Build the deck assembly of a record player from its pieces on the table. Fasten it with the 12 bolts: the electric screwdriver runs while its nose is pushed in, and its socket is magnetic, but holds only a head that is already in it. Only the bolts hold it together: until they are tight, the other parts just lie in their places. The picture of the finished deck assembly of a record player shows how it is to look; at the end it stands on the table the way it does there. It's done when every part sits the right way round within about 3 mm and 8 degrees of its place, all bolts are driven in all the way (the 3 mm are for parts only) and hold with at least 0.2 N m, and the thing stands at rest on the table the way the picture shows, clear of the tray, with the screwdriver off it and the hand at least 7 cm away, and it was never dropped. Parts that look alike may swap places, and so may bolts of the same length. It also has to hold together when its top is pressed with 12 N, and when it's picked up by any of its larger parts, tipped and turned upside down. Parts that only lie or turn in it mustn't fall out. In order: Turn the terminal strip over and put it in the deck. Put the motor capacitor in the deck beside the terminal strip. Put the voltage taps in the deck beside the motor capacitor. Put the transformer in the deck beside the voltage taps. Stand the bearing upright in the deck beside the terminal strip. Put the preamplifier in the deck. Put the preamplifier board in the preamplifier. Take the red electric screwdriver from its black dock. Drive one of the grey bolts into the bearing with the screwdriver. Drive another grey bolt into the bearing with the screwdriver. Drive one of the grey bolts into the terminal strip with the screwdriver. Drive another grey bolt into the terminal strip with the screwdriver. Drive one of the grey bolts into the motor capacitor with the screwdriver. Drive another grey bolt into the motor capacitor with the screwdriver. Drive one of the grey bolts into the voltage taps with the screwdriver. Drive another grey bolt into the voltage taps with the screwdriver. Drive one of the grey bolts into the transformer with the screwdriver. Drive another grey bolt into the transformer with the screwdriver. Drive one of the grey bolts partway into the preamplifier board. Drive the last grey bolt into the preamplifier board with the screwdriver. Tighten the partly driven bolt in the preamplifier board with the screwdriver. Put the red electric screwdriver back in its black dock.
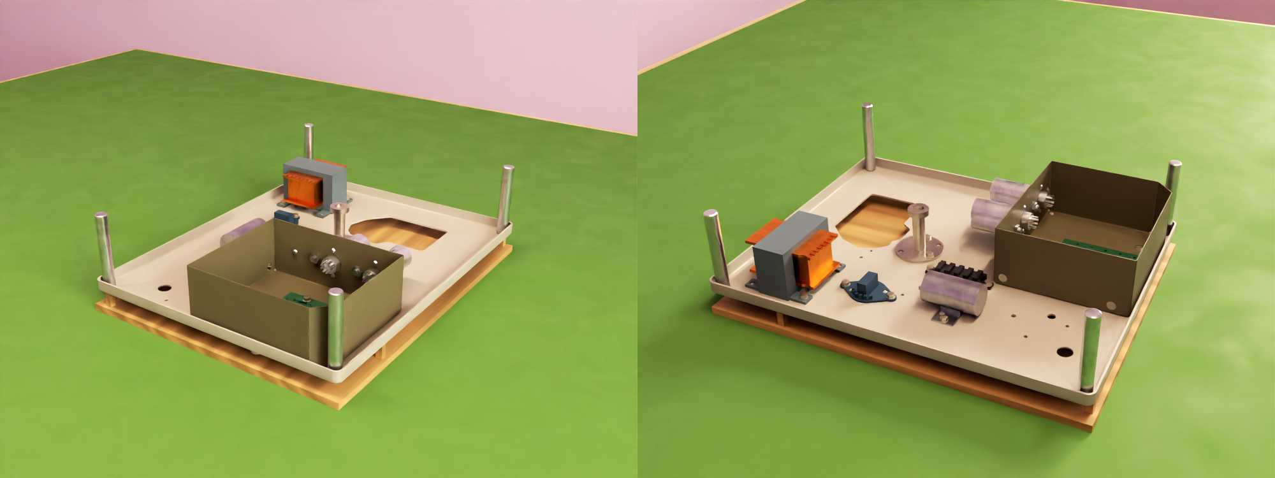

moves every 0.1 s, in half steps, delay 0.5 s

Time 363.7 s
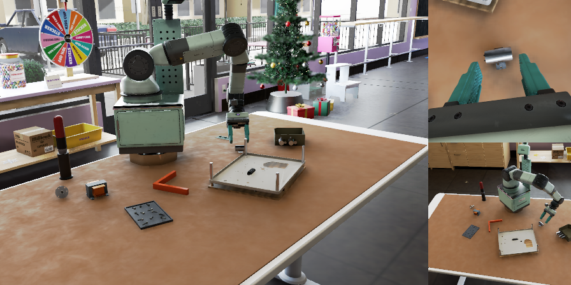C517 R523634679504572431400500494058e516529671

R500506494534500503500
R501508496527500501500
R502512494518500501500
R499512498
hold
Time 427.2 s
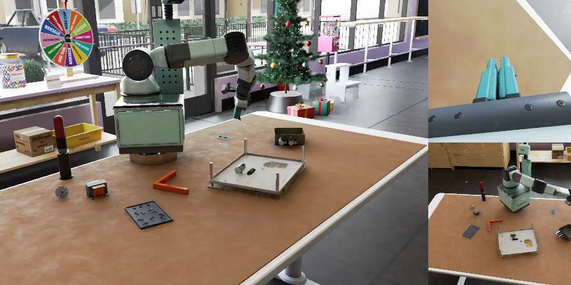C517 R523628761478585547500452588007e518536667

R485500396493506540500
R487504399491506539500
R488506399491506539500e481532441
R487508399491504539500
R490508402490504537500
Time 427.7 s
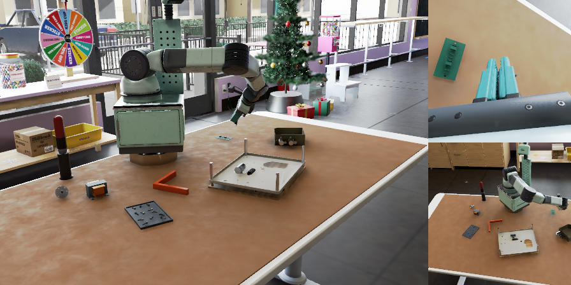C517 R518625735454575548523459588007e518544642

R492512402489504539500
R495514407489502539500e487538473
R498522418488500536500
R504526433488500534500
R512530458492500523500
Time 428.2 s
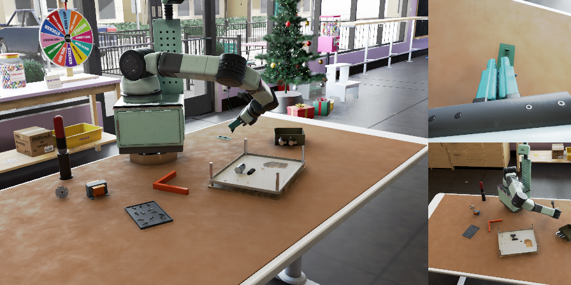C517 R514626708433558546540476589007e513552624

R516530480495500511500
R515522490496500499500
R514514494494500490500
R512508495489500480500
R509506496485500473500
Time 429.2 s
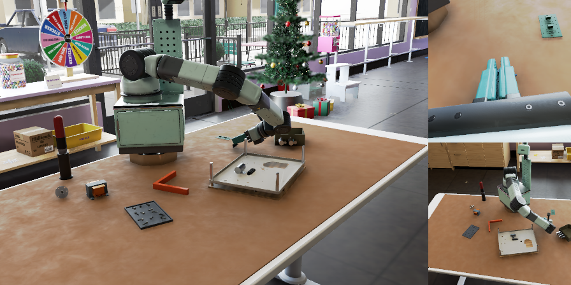C517 R517635685421546541546500589008e511562622

R507508498481500464500
R505508497481500464500
R505510495483500464500e499436518
R505510495483500464500
R505510497482500466500
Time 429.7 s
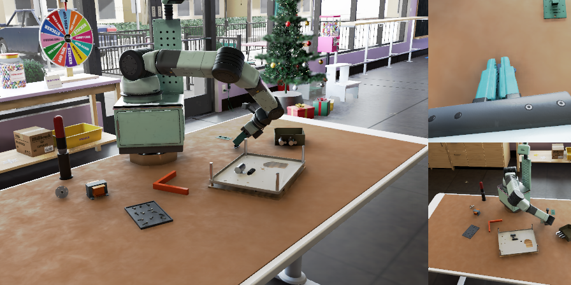C517 R519637684440574531546500589008e510546618

R504508499485500473500
R502506499490500483509
R502506499494500490500
hold
hold
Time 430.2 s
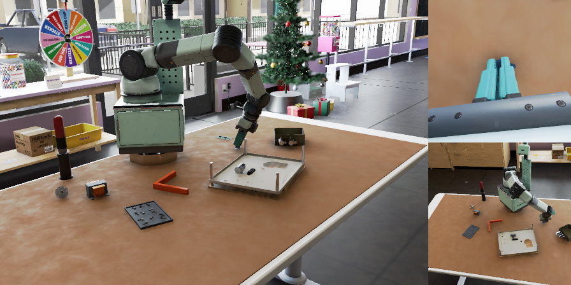C517 R520639683466592518546499589008e510529622

hold
hold
hold
hold
hold
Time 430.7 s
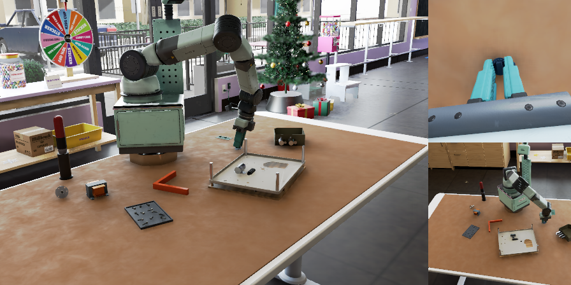C517 R521640683477597512546500589017e511521630

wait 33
R503500497500498500500
R505500495500496500500
R505504497
R502508501
hold
hold
R500500500
R500500500500500500483
hold
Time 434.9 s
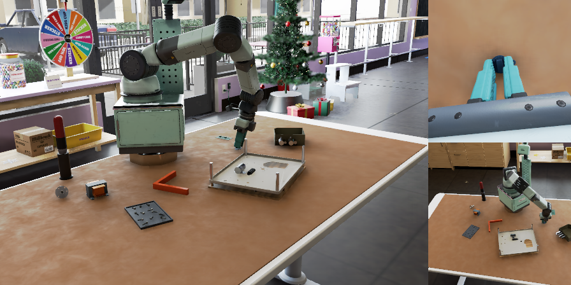C517 R522641683477597512544500590017e511521630

hold
hold
hold
hold
hold
hold
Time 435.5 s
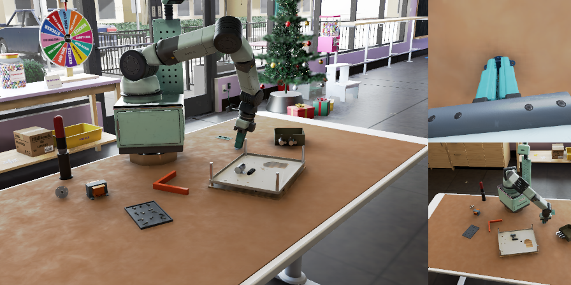C517 R522641683477597512544500590007e511522630

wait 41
R501494498
R504478495
R513464485
R533460463e482486462
R550464441
R557468422
R553474415
R544482408502500501500
R533486403e472510443
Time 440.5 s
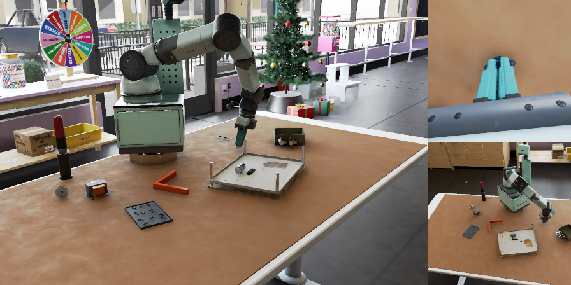C517 R523637681477597512544500590007e509519628

R519490395
R505492391499502502500
R490494395
R474498397e451496443
R462502398
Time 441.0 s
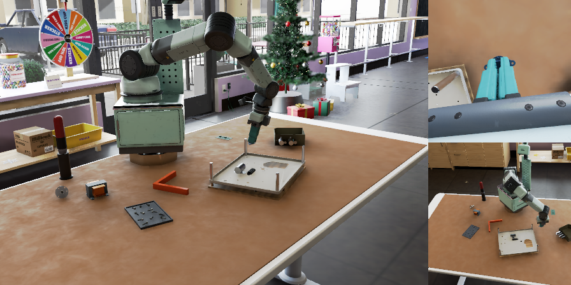C517 R535630662477596512544499590007e503518615

R455510409
R454520421500500500500
R462526444
R476532466
R493530490
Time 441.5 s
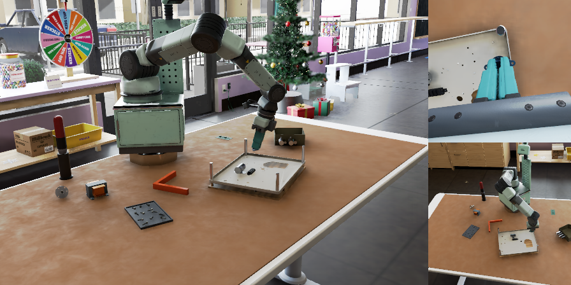C517 R535628635476596513545499589007e493519600

R499518498
hold
hold
hold
hold
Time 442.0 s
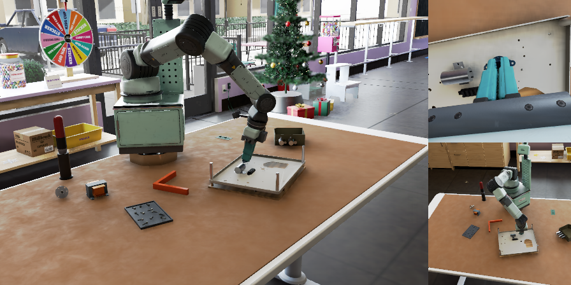C517 R525633617476596513545499589007e484520591

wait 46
R500502500502500501500
R498504499
R498508499
R500508500
R500506500
R500504500
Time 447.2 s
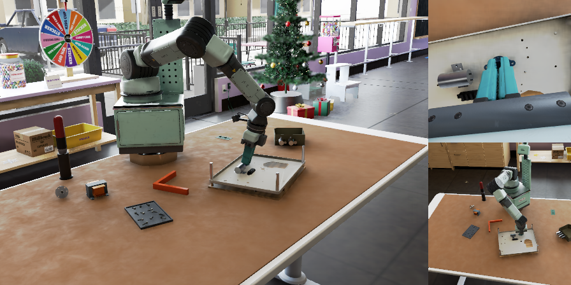C517 R525635617476596513545499589007e484521591

hold
R500500500
hold
hold
hold
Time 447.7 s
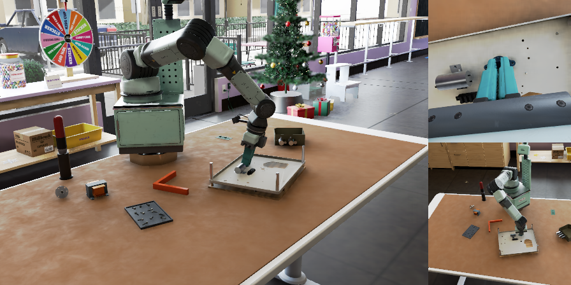C517 R525637617476596514545499589007e485522591

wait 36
R500500500500500500514
R500500500500500500509
hold
hold
hold
hold
hold
hold
hold
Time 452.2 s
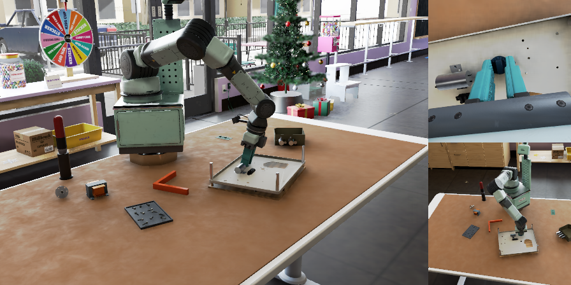C517 R525637617476596514545499589016e485522591

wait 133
R500492500
R503474497
R495456488
R470446473500502500500
R442448461499504502500
R421458455499504502500
R409468454502504501500e420454474
R401476452502506501500
R401482452502508501500
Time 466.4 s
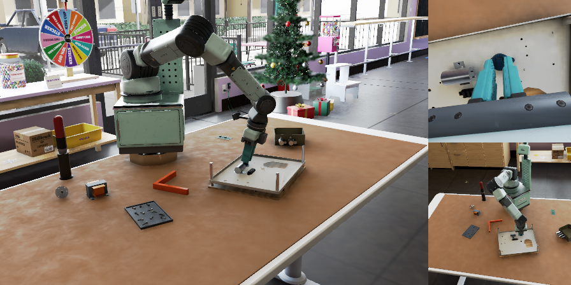C517 R525632616476596514545499589016e483519591

R399486453501508502500e416468483
R399488453501508502540
R401490454501508502540
R399492453501510502540e417478494
R398492455501510502540
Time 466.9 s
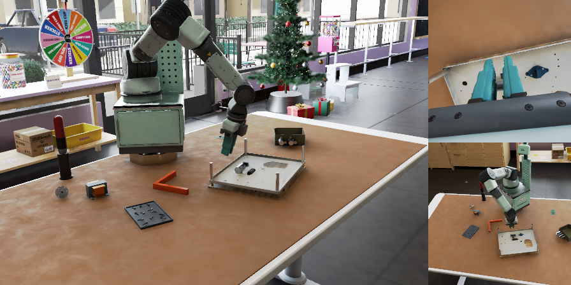C517 R505622605476596515548498587016e464505585

R398494457501510502540
R402496458499510502529
R398500455501512502500e420492503
R398500457501512502500
R395502459501512502500
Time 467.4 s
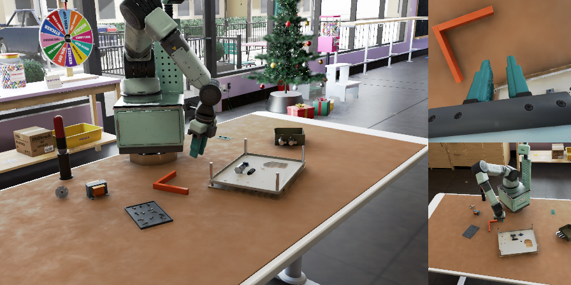C517 R479619593476596518555498583031e443498582

R397504459501512502500
R399506460501514502500e429508507
R397508459501514502500
R400510464503514505500
R396516463503516505500
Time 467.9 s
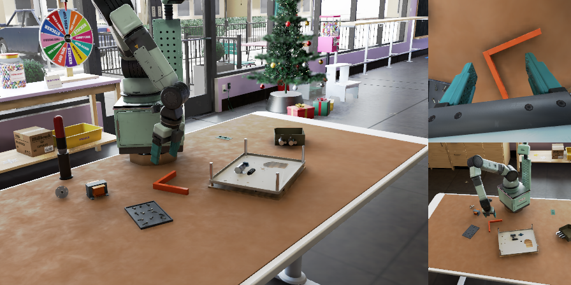C517 R452618582477595522563498578075e422495583

R399524466501518504500e441528502
R400534472503518505500
R416540483503516505500
R446540493501512504500
R474532503499508502500
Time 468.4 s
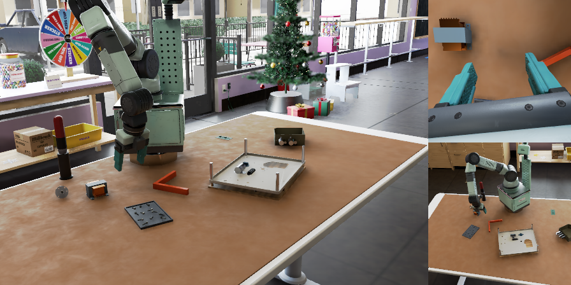C517 R425620572478594526572498569075e404496585

R491518504499504502500
hold
hold
hold
hold
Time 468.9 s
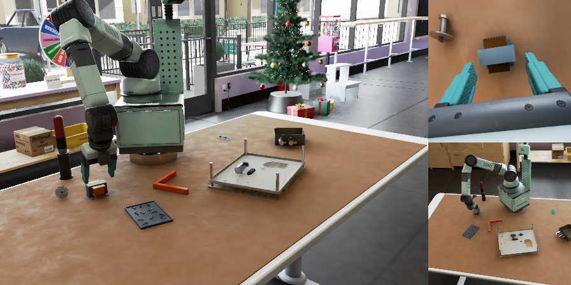C517 R403628566479592531581499558075e392505585

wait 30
R500502500
R497512503
R495524509
R495530511
R493530510
R493524509
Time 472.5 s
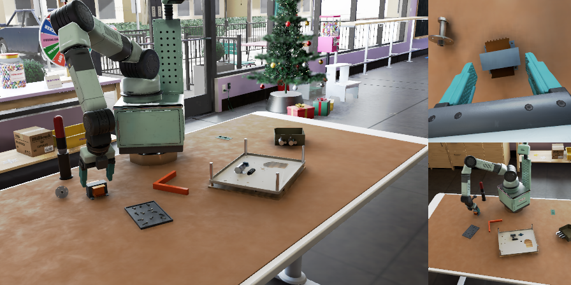C517 R402630567478592532583500557075e392506584

R496520507
R499510504
R499504502
hold
R500500500500500500460
